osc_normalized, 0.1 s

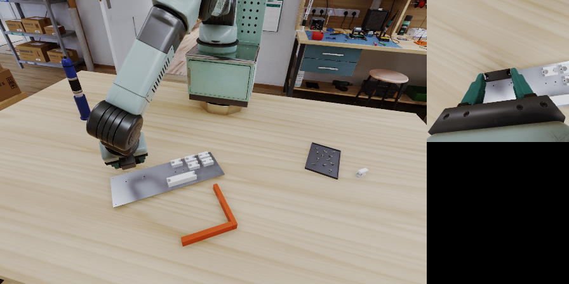R 510 -154 830, -44 -32 -84, -60 80 0, 55. Camera 897 161 1247, -77 -16 -61, -23 97 3

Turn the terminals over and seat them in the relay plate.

[0.039, 0.036, -0.027, -0.066, 0.077, 0.008, 0.10]
